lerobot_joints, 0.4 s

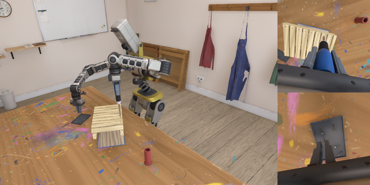R joints 72 38 -85 82 -103 82 13, 503 -206 59, 0 0 -100, -52 86 0, 8. L joints 130 55 -107 97 -66 103 10, 416 288 368, 0 0 -100, 53 85 0, 36. Torso joints 394. Base. Camera 992 1244 868, -55 -72 -42, -77 63 -6
{"right_j1.pos": 71.9, "right_j2.pos": 37.9, "right_j3.pos": -85.0, "right_j4.pos": 81.6, "right_j5.pos": -103.3, "right_j6.pos": 81.9, "right_j7.pos": 12.9, "right_grip.pos": 8, "left_j1.pos": 129.9, "left_j2.pos": 55.5, "left_j3.pos": -107.2, "left_j4.pos": 97.5, "left_j5.pos": -66.0, "left_j6.pos": 103.4, "left_j7.pos": 9.7, "left_grip.pos": 33, "t1.pos": 394.4, "forward.pos": 0.0, "left.pos": 0.0, "turn_left.pos": 0.0}

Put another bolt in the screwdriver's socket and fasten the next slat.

{"right_j1.pos": 71.9, "right_j2.pos": 38.0, "right_j3.pos": -85.0, "right_j4.pos": 81.7, "right_j5.pos": -103.3, "right_j6.pos": 81.8, "right_j7.pos": 12.9, "right_grip.pos": 8, "left_j1.pos": 129.7, "left_j2.pos": 55.7, "left_j3.pos": -107.1, "left_j4.pos": 97.6, "left_j5.pos": -66.0, "left_j6.pos": 103.4, "left_j7.pos": 9.7, "left_grip.pos": 24, "t1.pos": 394.5, "forward.pos": -0.1, "left.pos": 0.0, "turn_left.pos": 0.0}
